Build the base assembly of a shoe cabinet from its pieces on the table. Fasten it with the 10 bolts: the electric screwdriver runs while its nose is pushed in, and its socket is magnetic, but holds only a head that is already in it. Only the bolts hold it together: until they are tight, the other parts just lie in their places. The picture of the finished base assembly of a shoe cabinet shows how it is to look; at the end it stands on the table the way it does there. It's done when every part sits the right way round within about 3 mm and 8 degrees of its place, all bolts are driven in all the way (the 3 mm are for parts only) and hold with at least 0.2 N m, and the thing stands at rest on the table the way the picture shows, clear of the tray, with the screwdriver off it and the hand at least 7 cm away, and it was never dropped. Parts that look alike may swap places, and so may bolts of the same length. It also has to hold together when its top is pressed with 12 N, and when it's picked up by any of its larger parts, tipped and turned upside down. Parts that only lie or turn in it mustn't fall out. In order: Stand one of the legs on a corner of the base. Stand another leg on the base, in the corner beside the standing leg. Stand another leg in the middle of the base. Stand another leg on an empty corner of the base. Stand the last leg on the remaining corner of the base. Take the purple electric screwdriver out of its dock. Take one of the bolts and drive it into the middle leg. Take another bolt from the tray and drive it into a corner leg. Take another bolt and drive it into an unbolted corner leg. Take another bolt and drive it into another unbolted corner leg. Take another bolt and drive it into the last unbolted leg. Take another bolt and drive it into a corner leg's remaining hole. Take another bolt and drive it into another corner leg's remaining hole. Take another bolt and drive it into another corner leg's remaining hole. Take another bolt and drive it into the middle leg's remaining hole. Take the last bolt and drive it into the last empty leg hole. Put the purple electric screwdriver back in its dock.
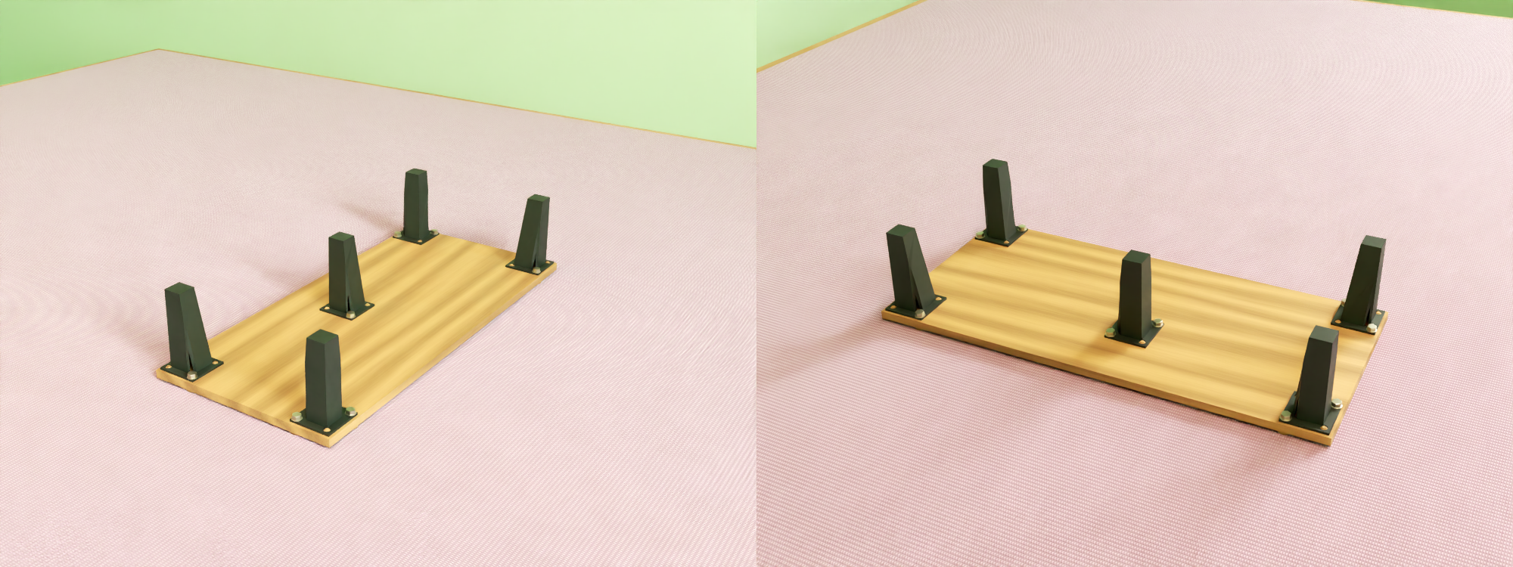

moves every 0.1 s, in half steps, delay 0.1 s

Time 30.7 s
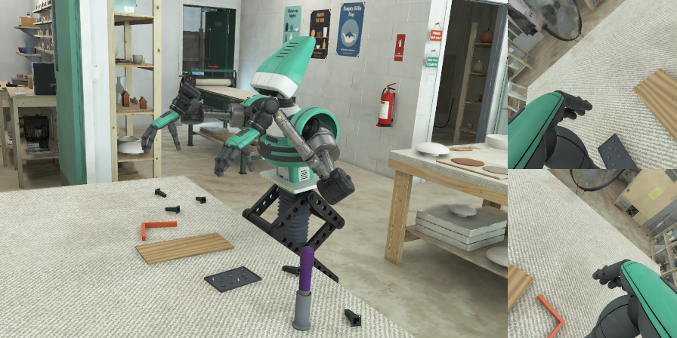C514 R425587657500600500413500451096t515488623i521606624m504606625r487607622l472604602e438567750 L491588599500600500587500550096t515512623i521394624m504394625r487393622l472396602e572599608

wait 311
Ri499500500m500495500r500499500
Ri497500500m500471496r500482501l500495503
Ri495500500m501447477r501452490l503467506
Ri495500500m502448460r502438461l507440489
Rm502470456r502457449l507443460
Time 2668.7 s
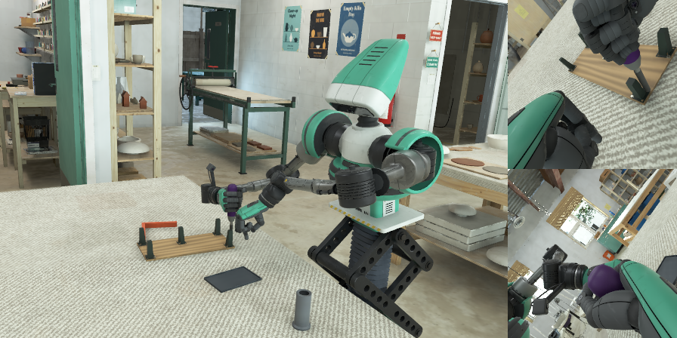C514 R504619632596488474473491404000t535563603i520535571m506536568r491533562l478532559e534625713 L503646607500600500600500499000t521456581i517452625m506457574r490460566l478461560e571578535

R492506504498500494500
R492506504498500496500i501510484
R492508504500500494500
R490510504500500494500
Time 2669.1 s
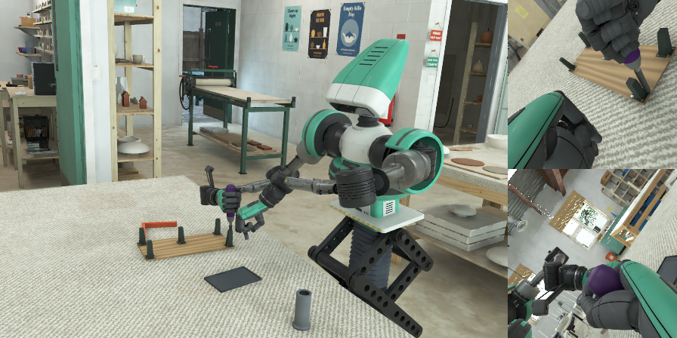C514 R502619633595484474473490404000t535563603i519535571m506536568r491533563l478532559e534626712 L503646607500600500600500499000t521456581i517452625m506457574r490460566l478461560e571578535

hold
R496508500
Ri502510484
R496510500
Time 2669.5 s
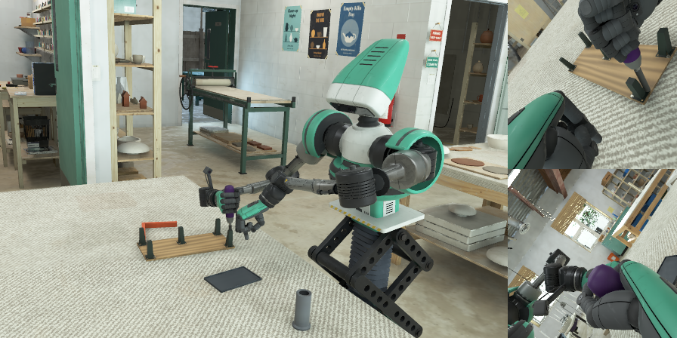C514 R501619633595482475473490404000t535563603i519535571m506536568r491533563l478532559e534626711 L504646607500600500600500499000t521456581i517452625m506457574r490460566l478461560e571578535

R494510500
hold
R496512498
hold
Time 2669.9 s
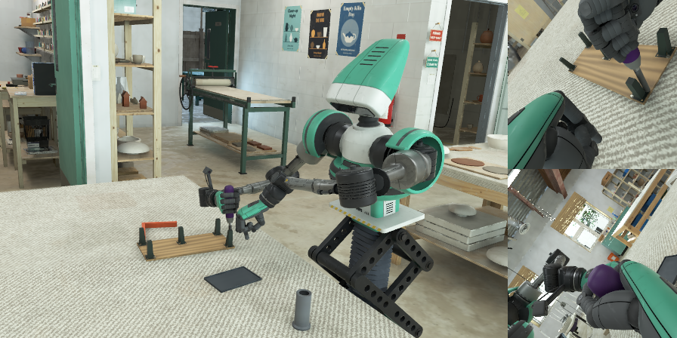C514 R501620633595482475473490404000t535563603i520535571m506536568r491533563l478532559e534626710 L504646607500600500600500499000t521456581i517452625m506457574r490460566l478461560e571578535

R496512500l500510490
hold
R494514500500500498500
hold
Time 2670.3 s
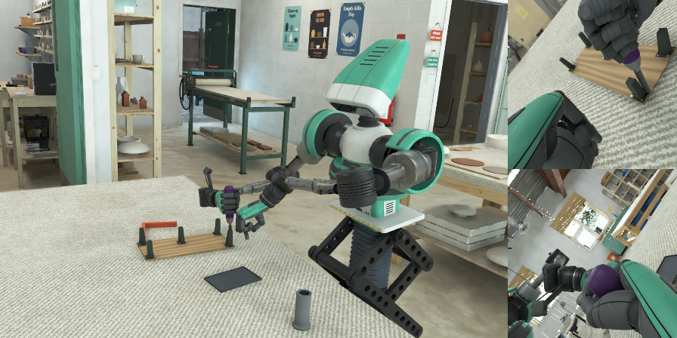C514 R501620633595482474473491404000t535563603i520535571m506536568r491533563l478532560e533626710 L504646607500600500600500499000t521456581i517452625m506457574r490460566l478461560e571578535

R494516500
hold
R494516500l500509489
hold
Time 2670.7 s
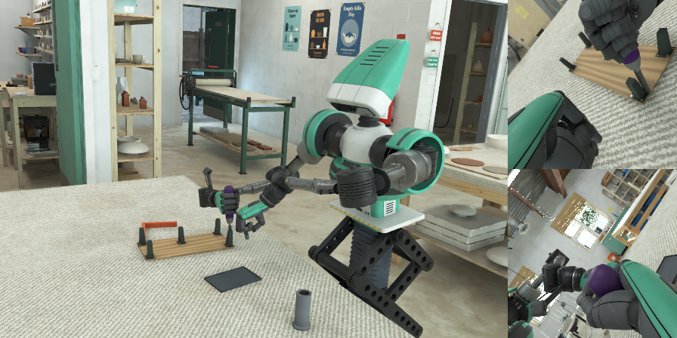C514 R501620633595482474473491404000t535563603i520535571m506536568r491533563l478532560e533626710 L504646607500600500600500499000t521456581i517452625m506457574r490460566l478461560e571578535

Rr498511492
hold
hold
hold
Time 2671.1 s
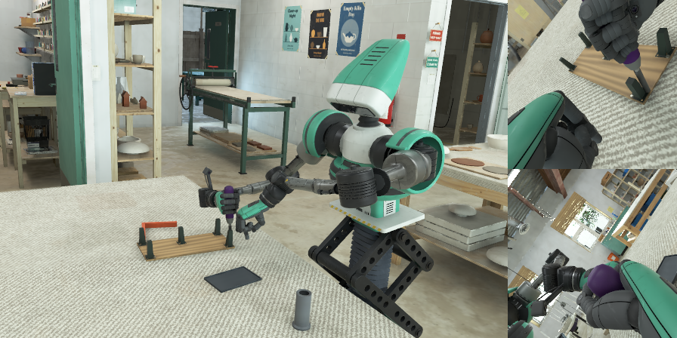C514 R501620633595482475473491404000t535563603i520535571m506536568r491533563l478532559e533626710 L504646607500600500600500499000t521456581i517452625m506457574r490460566l478461560e571578535

hold
Ri501510484l499509489
hold
R494514500
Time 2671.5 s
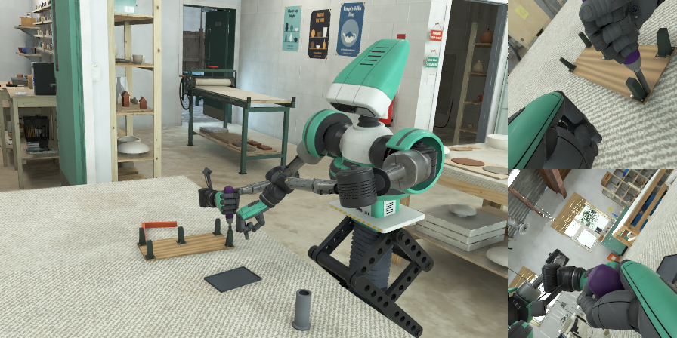C514 R501620633595482475473491404000t535563603i520535571m506536568r491533563l478532559e533626710 L504646607500600500600500499000t521456581i517452625m506457574r490460566l478461560e571578535

hold
hold
Rl500510490
hold
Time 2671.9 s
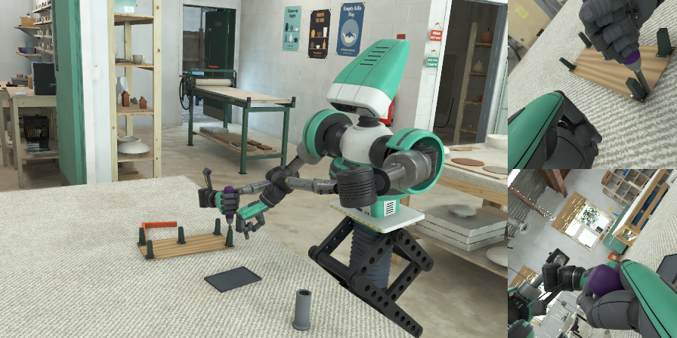C514 R501620633595482475473491404000t535563603i519535571m506536568r491533562l478532559e533626710 L504646607500600500600500499000t521456581i517452625m506457574r490460566l478461560e571578535

R494510502m500510490
R496504502
R498500502
R500496502
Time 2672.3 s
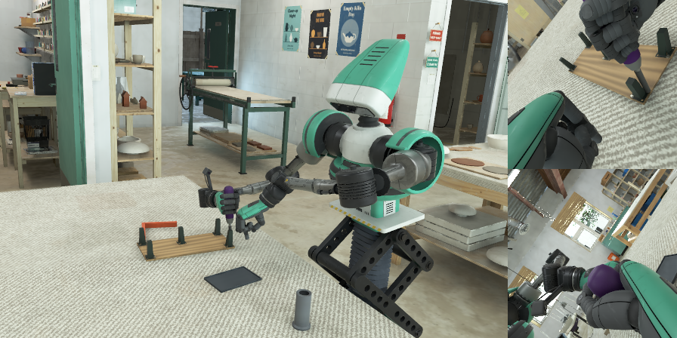C514 R501620633595481475473491404000t535563603i519535571m505536568r490533562l478532559e533626710 L504646607500600500600500499000t521456581i517452625m506457574r490460566l478461560e571578535

R500498502
Rl501508490
hold
Rr499511493
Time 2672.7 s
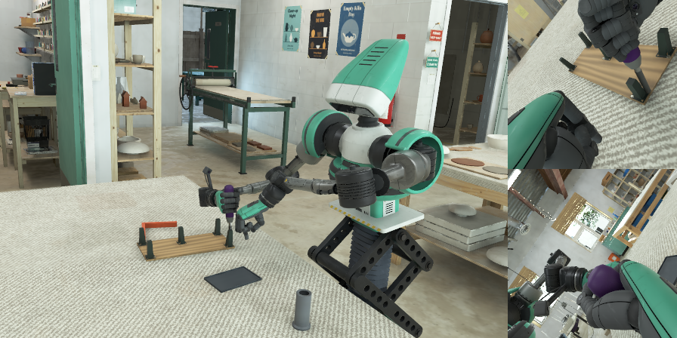C514 R501619633595481475473490404000t535563603i519535571m505536568r490533562l478532559e534626711 L503646607500600500600500499000t521456581i517452625m506457574r490460566l478461560e571578535

Rm501509489
hold
Ri502510485
hold
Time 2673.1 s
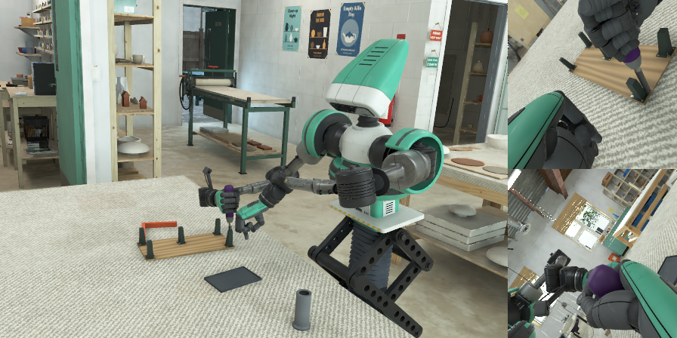C514 R501619633595481475473490404000t535563603i519535571m505536568r491533563l478532559e534626711 L503646607500600500600500499000t521456581i517452625m506457574r490460566l478461560e571578535

Rm502509490
hold
hold
Rr499511492
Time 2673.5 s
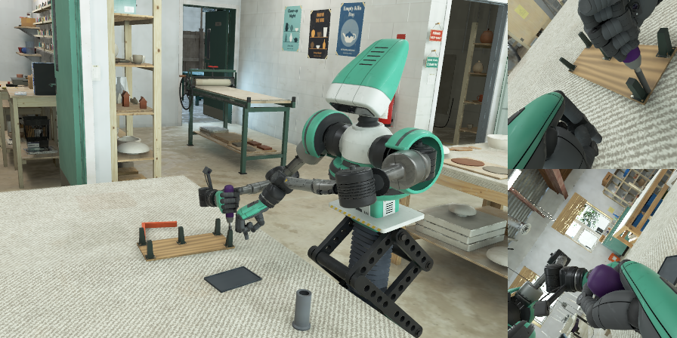C514 R501619633595481475473490404000t535563603i520535571m506536568r491533563l478532559e534626711 L503646607500600500600500499000t521456581i517452625m506457574r490460566l478461560e571578535

Rm501509489
hold
hold
hold
